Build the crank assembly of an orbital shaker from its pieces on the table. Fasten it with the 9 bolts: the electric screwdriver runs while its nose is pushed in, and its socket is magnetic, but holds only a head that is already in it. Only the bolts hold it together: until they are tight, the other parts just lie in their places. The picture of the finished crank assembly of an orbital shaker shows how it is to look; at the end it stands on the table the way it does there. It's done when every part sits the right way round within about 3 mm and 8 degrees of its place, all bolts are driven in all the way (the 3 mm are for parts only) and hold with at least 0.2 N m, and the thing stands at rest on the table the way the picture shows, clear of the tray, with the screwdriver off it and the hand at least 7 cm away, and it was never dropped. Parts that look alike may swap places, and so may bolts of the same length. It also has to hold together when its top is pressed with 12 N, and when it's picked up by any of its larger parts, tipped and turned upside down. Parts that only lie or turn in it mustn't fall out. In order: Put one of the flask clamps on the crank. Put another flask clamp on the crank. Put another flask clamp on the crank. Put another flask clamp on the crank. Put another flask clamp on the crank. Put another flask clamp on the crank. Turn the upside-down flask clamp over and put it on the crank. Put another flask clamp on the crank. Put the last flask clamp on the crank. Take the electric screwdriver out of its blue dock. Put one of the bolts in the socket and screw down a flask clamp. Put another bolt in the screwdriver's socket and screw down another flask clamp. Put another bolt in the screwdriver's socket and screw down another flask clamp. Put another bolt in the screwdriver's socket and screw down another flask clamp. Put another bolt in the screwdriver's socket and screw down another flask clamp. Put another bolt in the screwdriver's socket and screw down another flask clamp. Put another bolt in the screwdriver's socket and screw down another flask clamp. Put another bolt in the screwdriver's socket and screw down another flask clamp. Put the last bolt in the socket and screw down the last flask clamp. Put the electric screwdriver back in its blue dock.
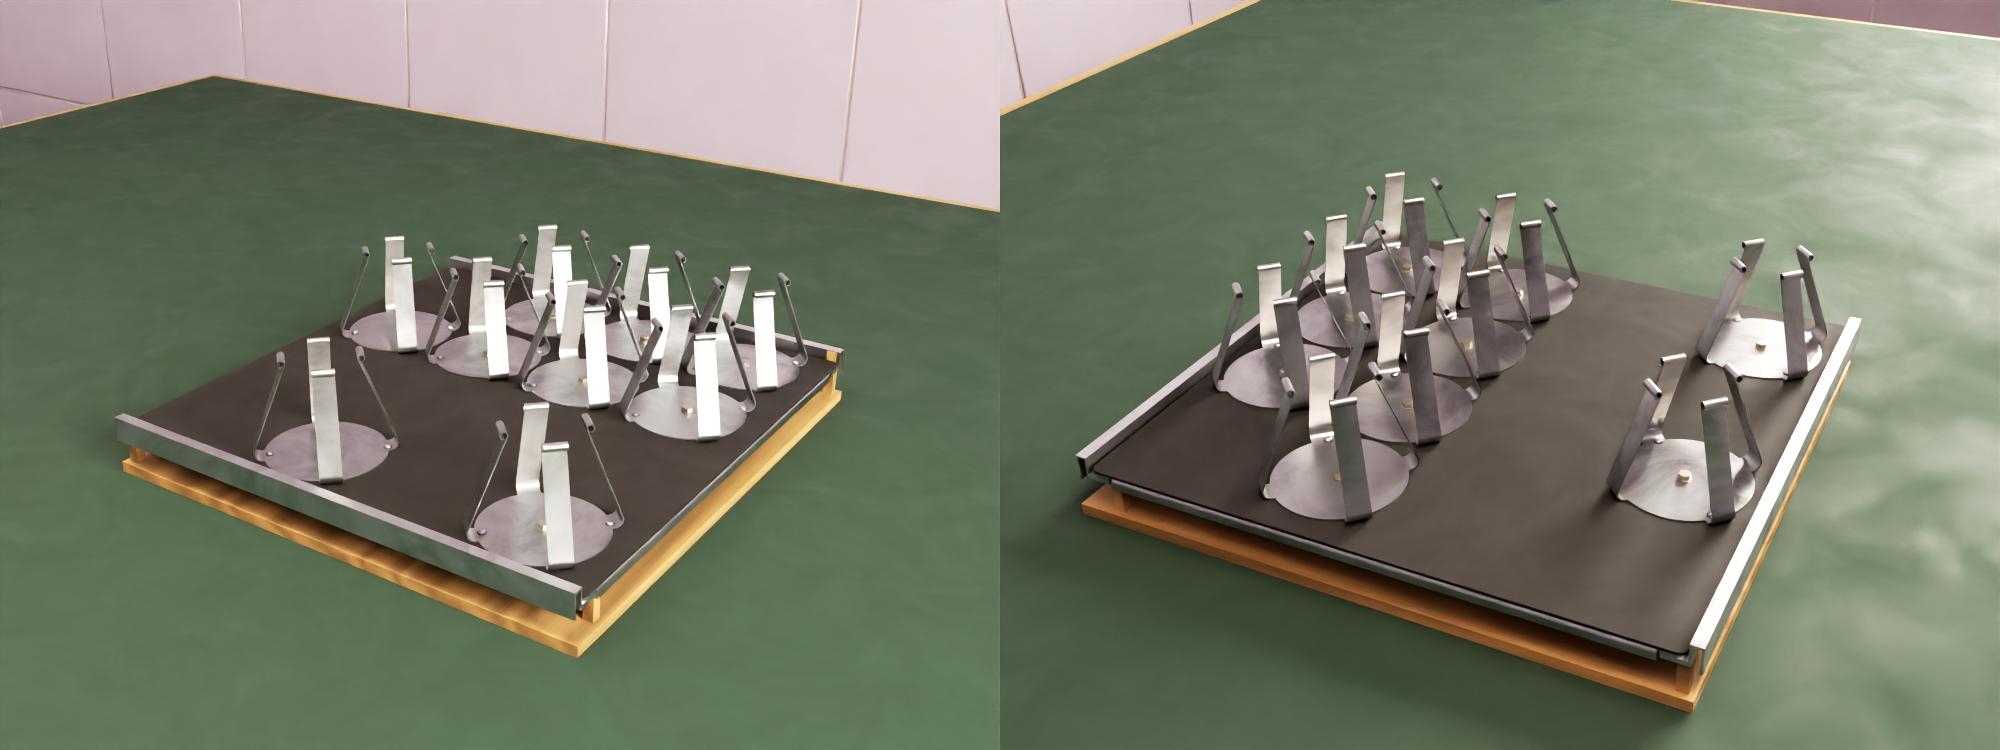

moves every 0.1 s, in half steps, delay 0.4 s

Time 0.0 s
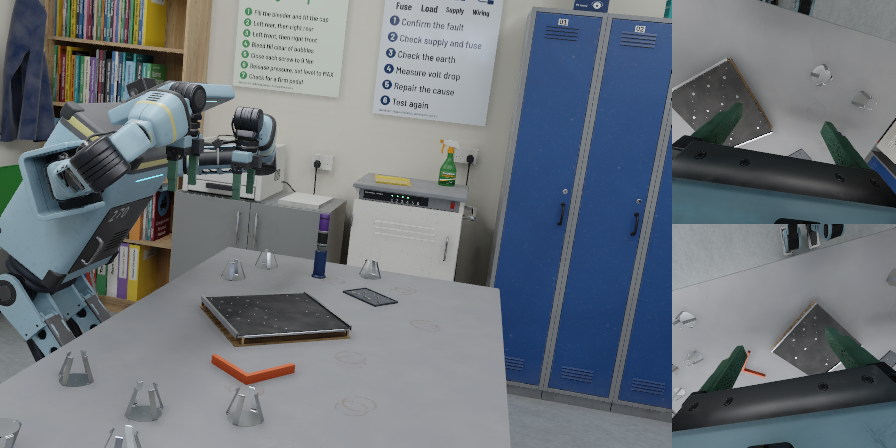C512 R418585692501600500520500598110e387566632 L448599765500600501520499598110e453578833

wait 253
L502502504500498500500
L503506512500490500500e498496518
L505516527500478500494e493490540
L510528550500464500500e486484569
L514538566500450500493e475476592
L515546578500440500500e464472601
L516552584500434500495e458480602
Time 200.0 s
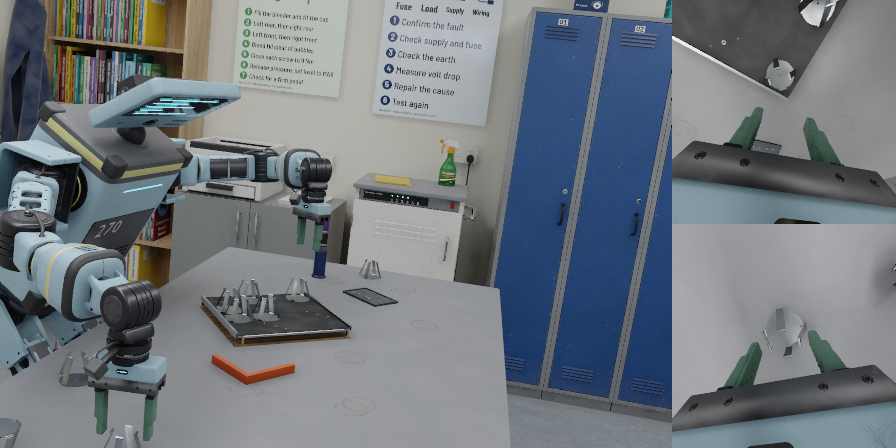C512 R436658518501600499400501509065e376594566 L498627749500600500432500573058e457582813

R500500502500500500490
R500496500500500500490
R498488498
R498476498
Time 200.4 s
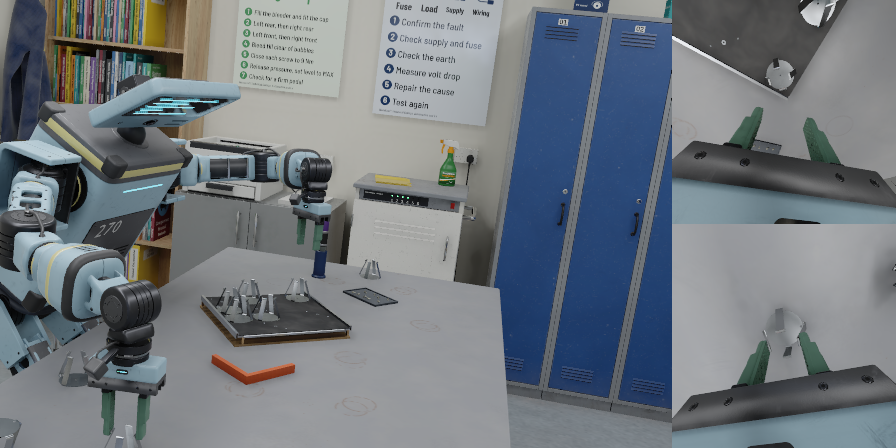C512 R436658518501600499400501509042e376594565 L498627749500600500432500573058e457582813

R498460500
R498446500
R500432500
R504428504500498500500
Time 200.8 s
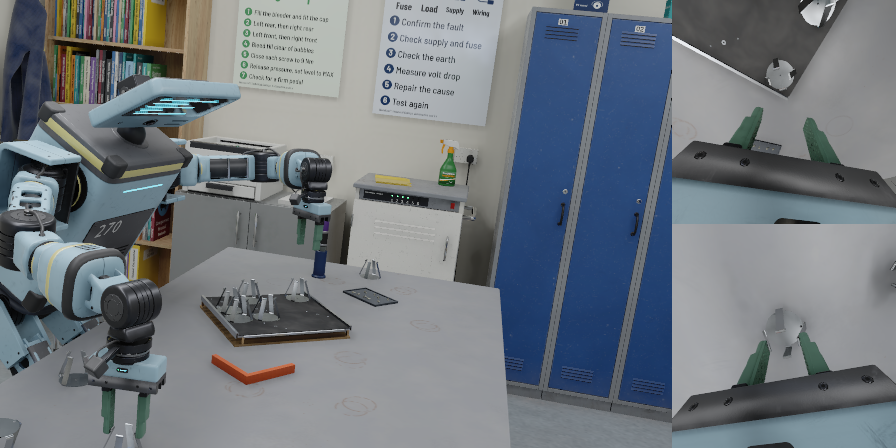C512 R436656518500600499400500509042e375593565 L498627749500600500432500573058e457582813

R510434517500492500500
R514446534502482500500
R516464554502470500500e484482496
R520482573500462500500
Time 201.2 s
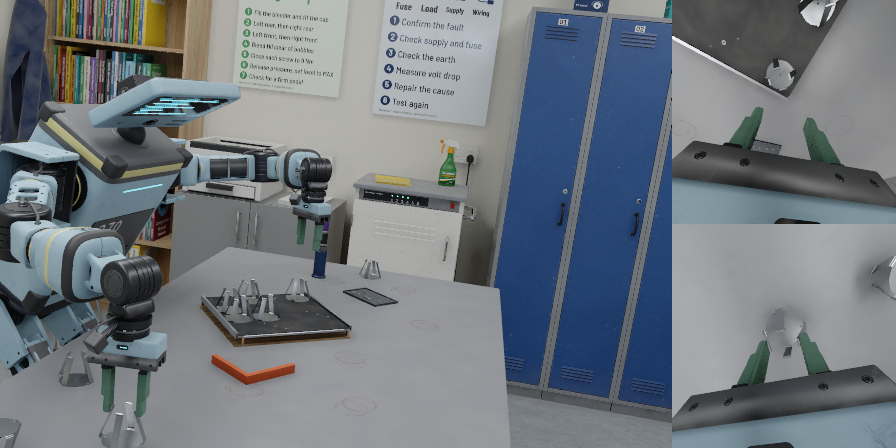C512 R435645518500600499400500510042e374589565 L498627749500600500432500573058e457582813

R526498590500454500500
R526508602502448502500
R530502604502448500500
R530498604502448500500
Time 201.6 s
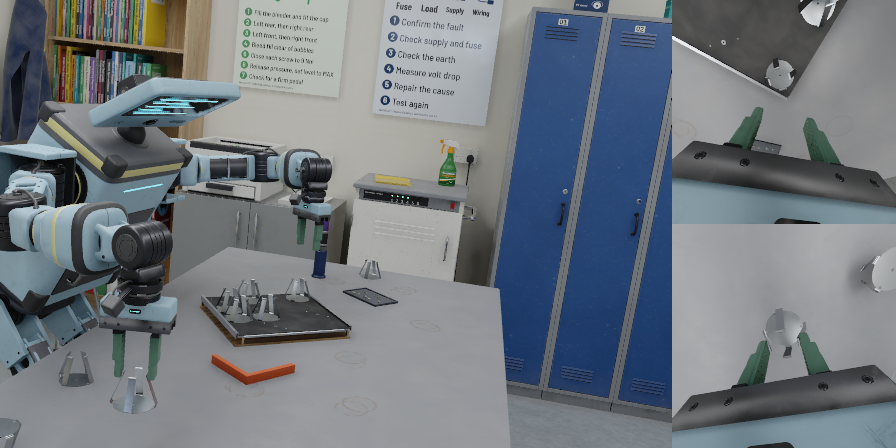C512 R438634523501600499400501500042e372585564 L498627749500600500432500573058e457582813

R531494600500448500500e516494504
R531494598500448500500
R533496598502448500500
R533498598502448500500
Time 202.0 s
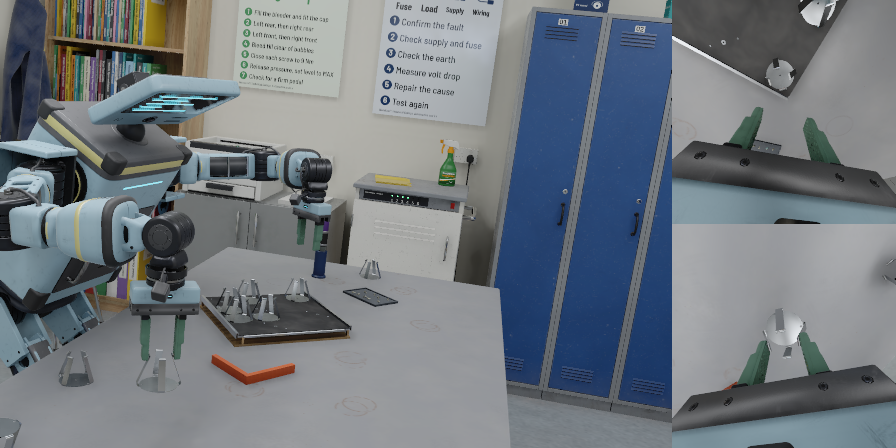C512 R444634545500600499408500461042e369585563 L498627749500600500432499573058e457581813

R531500600500448500500
R531500600500448500500
R529500600502448500500e546496519
R529500600502450500500
